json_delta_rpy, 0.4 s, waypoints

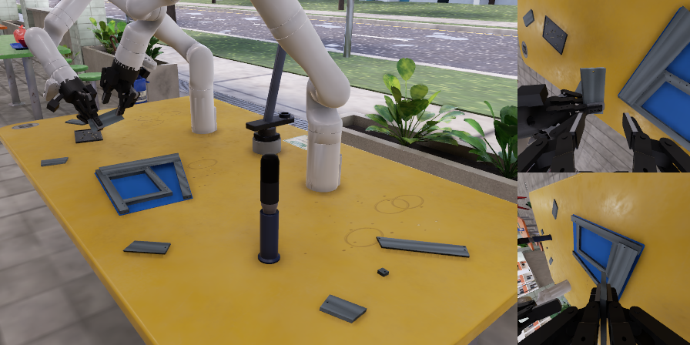R 516 -181 151, -24 66 -71, 7 -72 -69, 5. L 474 -129 215, 24 -42 -87, -31 82 -48, 54. Camera 914 1144 536, -56 -73 -39, -79 61 0

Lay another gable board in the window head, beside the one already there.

{"right": {"position": {"x": 9.9, "y": 34.0, "z": 14.5}, "rotation": {"roll": 11.4, "pitch": -4.7, "yaw": 5.9}, "grip": 0.00}, "left": {"position": {"x": 0.4, "y": -0.5, "z": -0.3}, "rotation": {"roll": 0.0, "pitch": 0.0, "yaw": -0.1}}}
